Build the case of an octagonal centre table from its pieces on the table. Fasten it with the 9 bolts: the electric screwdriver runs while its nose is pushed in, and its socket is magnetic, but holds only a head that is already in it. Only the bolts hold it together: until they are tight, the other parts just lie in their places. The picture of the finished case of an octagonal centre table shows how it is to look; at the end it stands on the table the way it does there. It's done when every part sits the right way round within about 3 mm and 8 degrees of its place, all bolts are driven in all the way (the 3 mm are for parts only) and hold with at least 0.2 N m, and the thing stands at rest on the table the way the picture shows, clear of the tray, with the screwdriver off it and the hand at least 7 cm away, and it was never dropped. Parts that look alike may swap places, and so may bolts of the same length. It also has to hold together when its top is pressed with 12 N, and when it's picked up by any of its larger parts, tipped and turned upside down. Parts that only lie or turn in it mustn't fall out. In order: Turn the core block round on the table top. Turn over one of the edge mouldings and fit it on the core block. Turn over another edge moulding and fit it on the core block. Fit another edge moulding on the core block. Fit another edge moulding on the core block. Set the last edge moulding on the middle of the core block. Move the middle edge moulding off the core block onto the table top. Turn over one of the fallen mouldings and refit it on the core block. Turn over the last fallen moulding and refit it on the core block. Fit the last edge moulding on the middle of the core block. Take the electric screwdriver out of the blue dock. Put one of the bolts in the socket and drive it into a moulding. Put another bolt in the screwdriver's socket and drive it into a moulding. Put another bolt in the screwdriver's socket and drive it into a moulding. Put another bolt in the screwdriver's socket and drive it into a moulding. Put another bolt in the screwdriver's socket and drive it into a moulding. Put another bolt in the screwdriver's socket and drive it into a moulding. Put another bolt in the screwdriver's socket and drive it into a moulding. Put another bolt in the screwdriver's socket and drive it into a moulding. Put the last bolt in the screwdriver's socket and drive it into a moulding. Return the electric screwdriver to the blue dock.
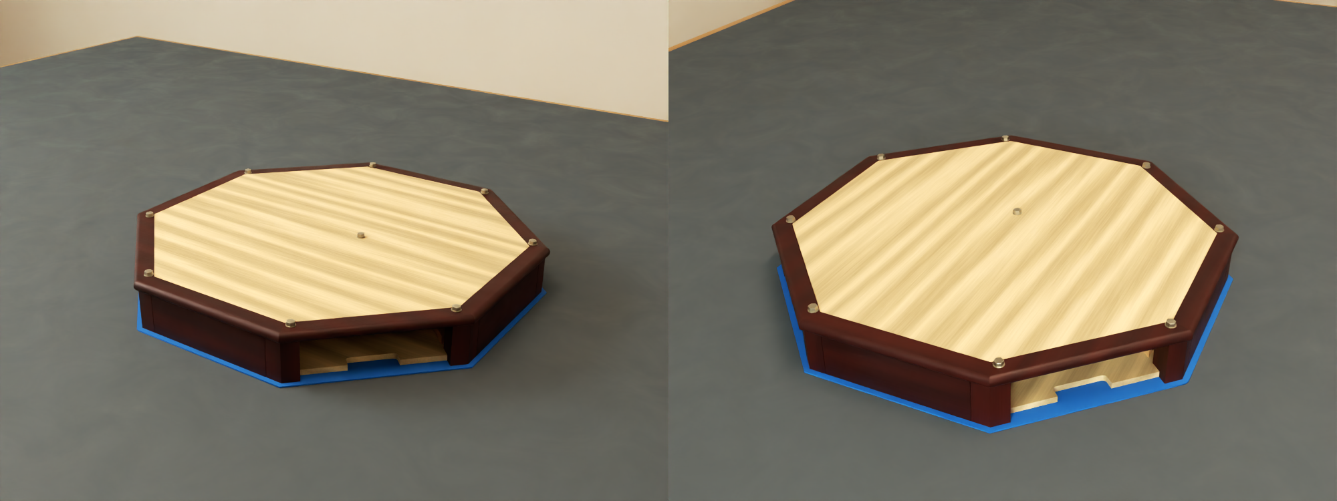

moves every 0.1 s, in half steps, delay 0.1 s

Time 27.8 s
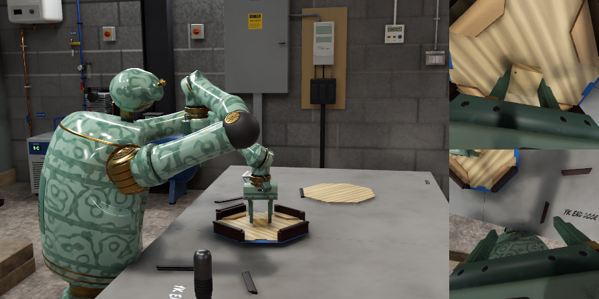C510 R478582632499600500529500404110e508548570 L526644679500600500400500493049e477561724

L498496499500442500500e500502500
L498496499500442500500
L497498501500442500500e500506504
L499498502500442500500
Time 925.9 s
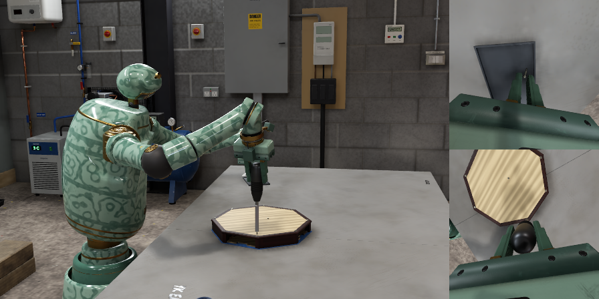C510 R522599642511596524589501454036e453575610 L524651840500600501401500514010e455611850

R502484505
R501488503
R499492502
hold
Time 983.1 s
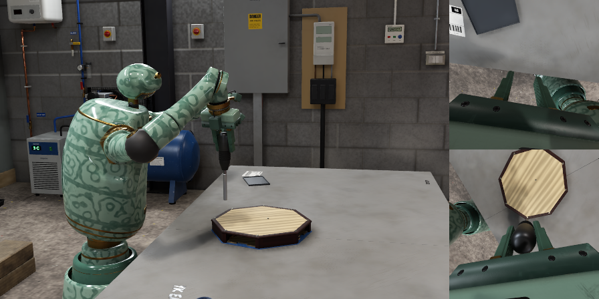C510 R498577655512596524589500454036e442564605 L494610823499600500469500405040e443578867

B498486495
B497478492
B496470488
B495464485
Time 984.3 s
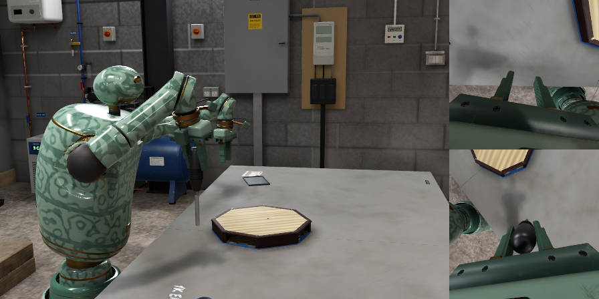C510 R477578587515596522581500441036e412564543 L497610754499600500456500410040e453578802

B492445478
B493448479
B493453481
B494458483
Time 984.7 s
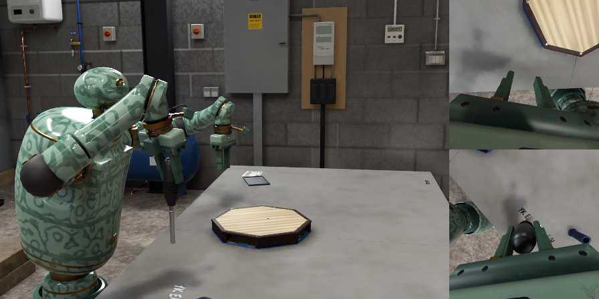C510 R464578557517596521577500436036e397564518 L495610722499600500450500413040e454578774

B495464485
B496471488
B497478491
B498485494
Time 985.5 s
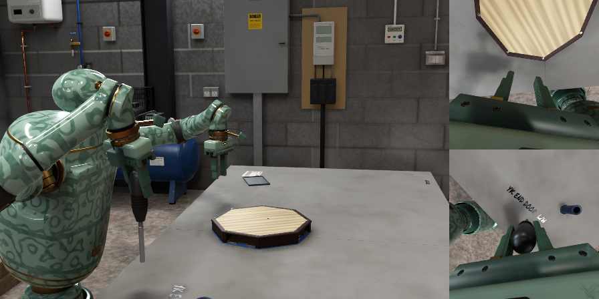C510 R453577536518596520574500432036e386564503 L492610699499600500446500416040e454578756

hold
hold
hold
hold
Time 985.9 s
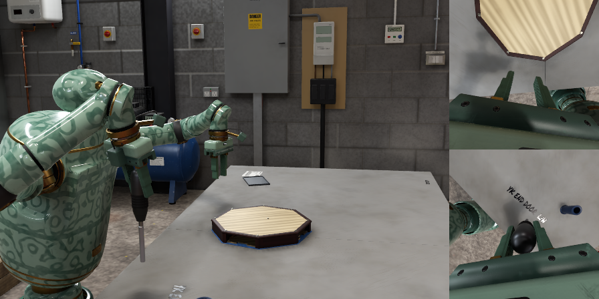C510 R453577536518596520574500432036e386564503 L492610699499600500446500416040e454578756

hold
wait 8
R501494498
R503490495500502500500
R512488486500506500500
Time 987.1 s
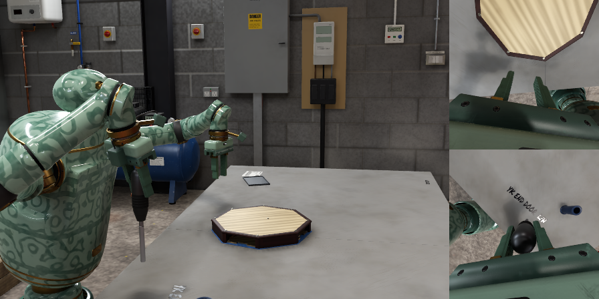C510 R454577536518596520573500432036e387563503 L492610699499600500446500416040e454578756

R526486473500512500500
R541488458500518500500
R553492444498522499500
R559496437498526499500e529490509
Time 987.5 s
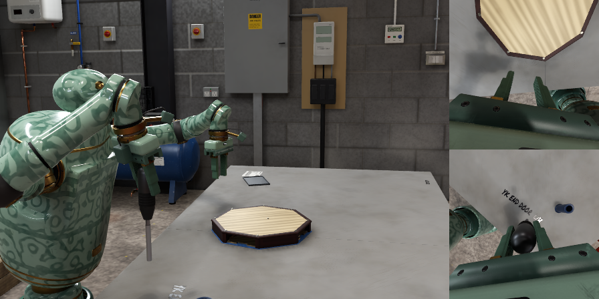C510 R461575529519596518566501425035e392562504 L492610699500600500446500416040e454578756

R561498433501528498500
R562498436499528497500
R563502434498530499500
R562500436498528499500
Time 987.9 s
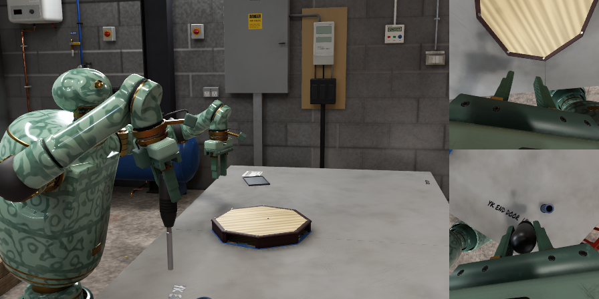C510 R476575513523596513547501412036e401560508 L492610699500600500446500416040e454578756

R558500438499526497500
R548504449499522497500
R535508464498516499500
R522510480498510499500
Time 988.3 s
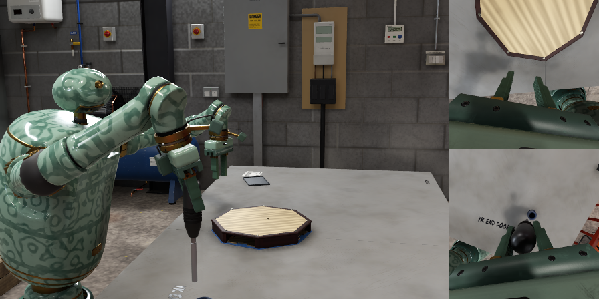C510 R487577501525596510532501405036e412558513 L492610699500600500446500416040e454578756

R509508491
R501504498498502499500
R497500501
hold
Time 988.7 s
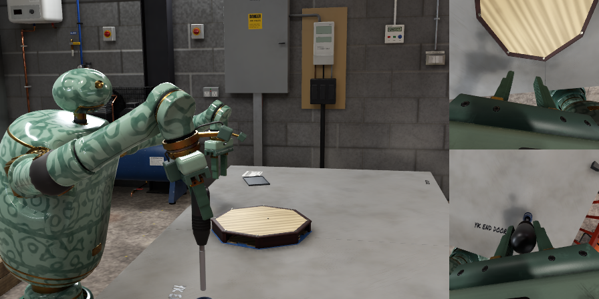C510 R489579500526596508530500405036e412559513 L492610699499600500446500416040e454578756

hold
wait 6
R498500499
R500506500
R500514500
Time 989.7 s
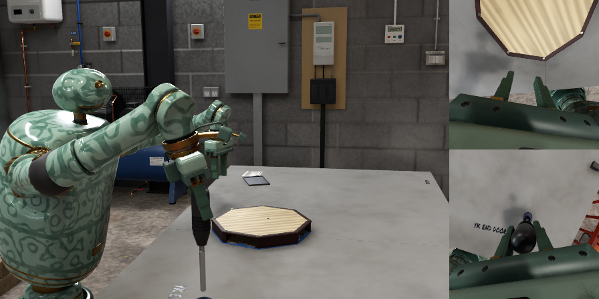C510 R489579500526596508530500405036e412560513 L492610699499600500446500416040e454578756

R499524502
R500536500
R498544499
R498548499
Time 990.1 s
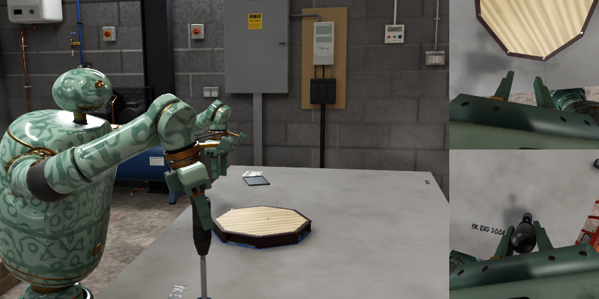C510 R489586500526596508530500405036e410564511 L492610699499600500446500416040e454578756

R497548501
R497548501
R497548501
R497544501
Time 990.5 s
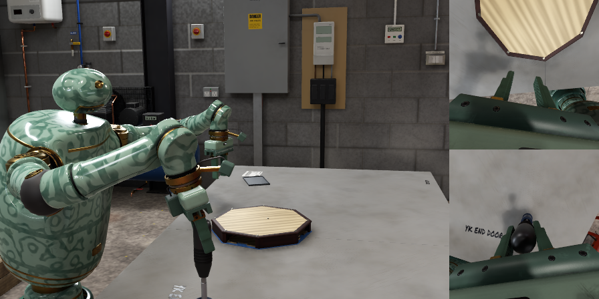C510 R489599500526596508530500405036e408570509 L492610699499600500446500416040e454578756

R497536501
R497522501
R497510501
R497502501
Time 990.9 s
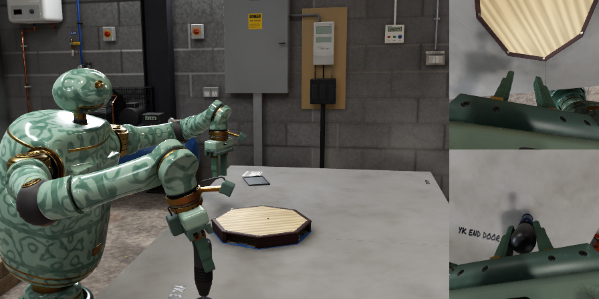C510 R489606500526596508530500405036e406573508 L492610699499600500446500416040e454578756

hold
hold
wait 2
R499498502
R499500502
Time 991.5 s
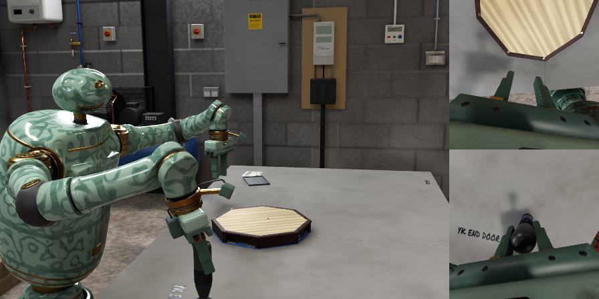C510 R489606500526596508530500405036e406573508 L492610699499600500446500416040e454578756

R497504501
R497504501
R499506502
R499506502
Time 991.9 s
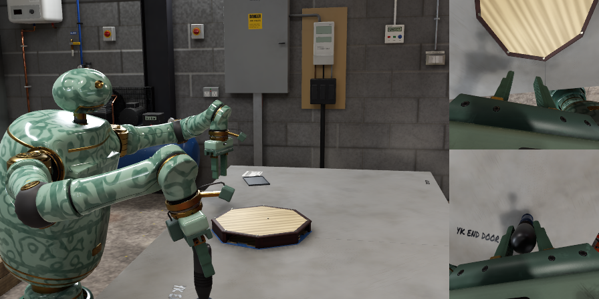C510 R489608500526596508530500405036e406574508 L492610699499600500446500416040e454578756

R497506501
R497506501
R500508500
R500506500
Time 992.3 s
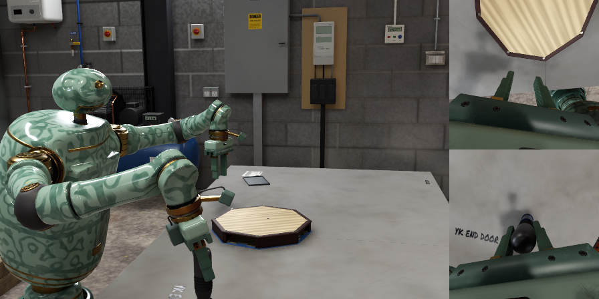C510 R489610500526596508530500405036e406575507 L492610699499600500446500416040e454578756

R497504501
R497506501
R497496501
hold
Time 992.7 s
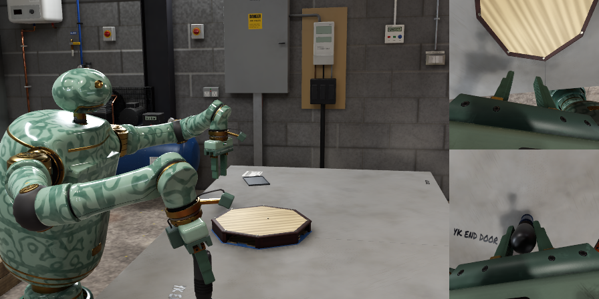C510 R489611500526596508530500405036e405576507 L492610699499600500446500416040e454578756

R499496502
hold
hold
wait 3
R499498502500500500528
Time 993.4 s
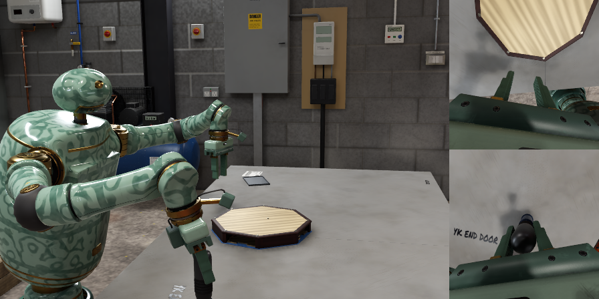C510 R489611500526596508530500405036e405576507 L492610699499600500446500416040e454578756

hold
hold
R498500499
R498494499
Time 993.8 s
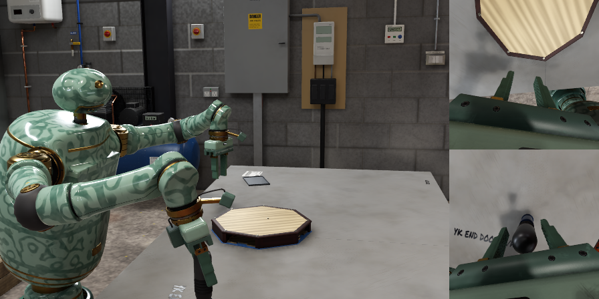C510 R489611500526596508530500405064e405576507 L492610699499600500446500416040e454578756

R498484499
R499468502
R501450503
R502436501
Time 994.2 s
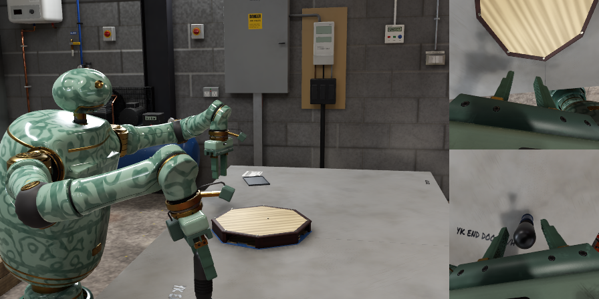C510 R489603501526596508530500405064e407573508 L492610699499600500446500416040e454578756

R502426501
R500424500
R497430501
R497446501
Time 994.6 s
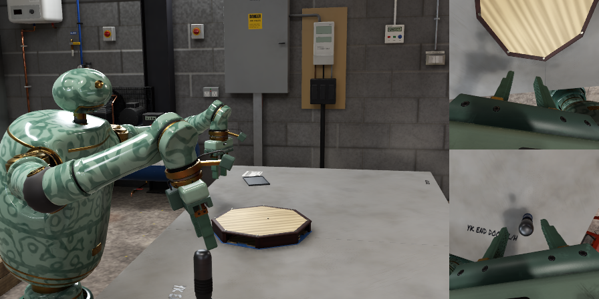C510 R489589501526596508530500405064e411565511 L492610699500600500446500416040e454578756

R497464501
R497480501
hold
hold
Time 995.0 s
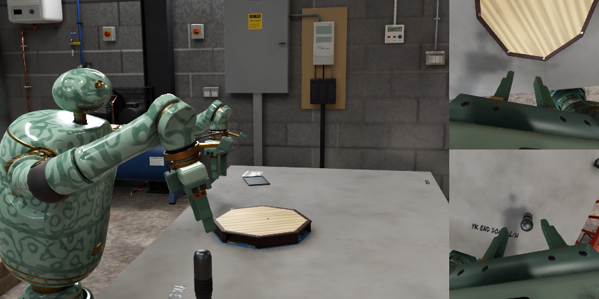C510 R489584501526596508530500405064e412563512 L492610699499600500446500416040e454578756

hold
hold
hold
hold
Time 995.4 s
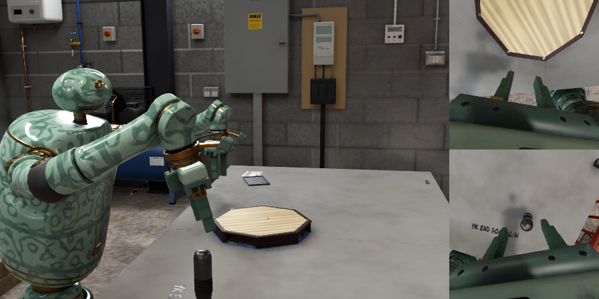C510 R489584501526596508530500405064e412563512 L492610699499600500446500416040e454578756

R500498500
hold
hold
hold
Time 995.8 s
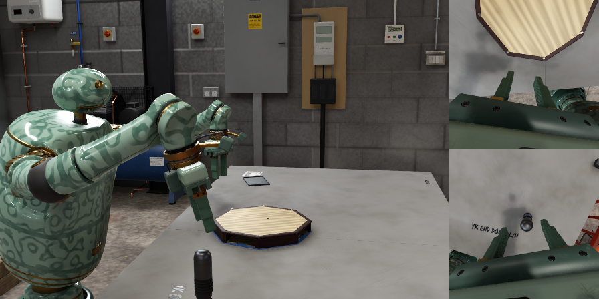C510 R489584501526596508530500405064e412563512 L492610699499600500446500416040e454578756

done
